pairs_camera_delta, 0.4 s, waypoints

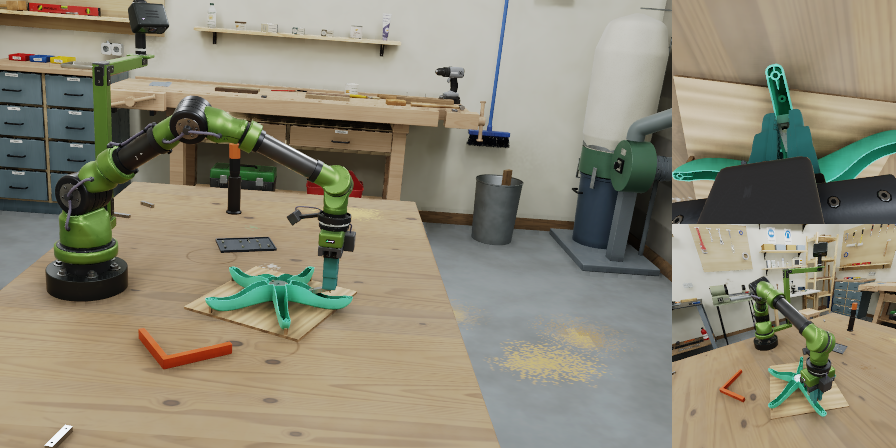R -13 124 1467, -7 95 30, -12 29 -95, 11. Camera 626, 7 -95 -30

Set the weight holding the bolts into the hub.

position x=+1 y=+14 z=+4 rotation rx=+0.0 ry=+0.1 rz=-0.1 grip=-11
